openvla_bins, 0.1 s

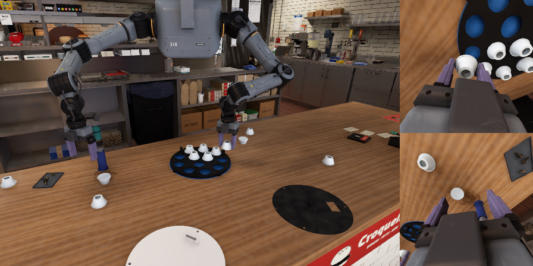R -467 87 965, 0 92 39, -95 -13 30, 94. L 131 58 1164, 0 92 38, -88 -18 43, 54. Base. Camera 597, 0 -92 -38

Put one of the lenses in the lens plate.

128 128 128 128 128 128 255 115 133 117 128 141 133 103 128 128 128
